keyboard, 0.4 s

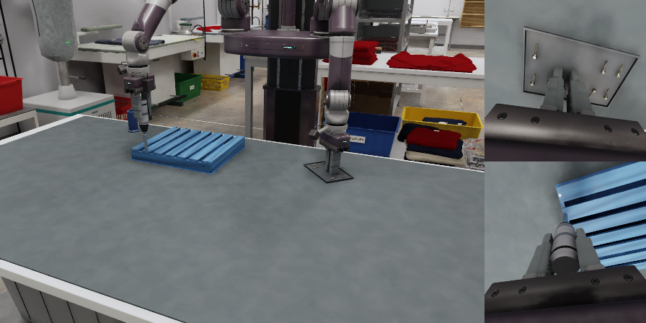R -326 361 1292, 0 100 1, 47 -1 88, 33. L 283 517 1190, 0 100 0, -38 0 92, 12. Base. Camera 532, 0 38 92, 100 0 0

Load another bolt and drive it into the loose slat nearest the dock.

R> x33 L> x9
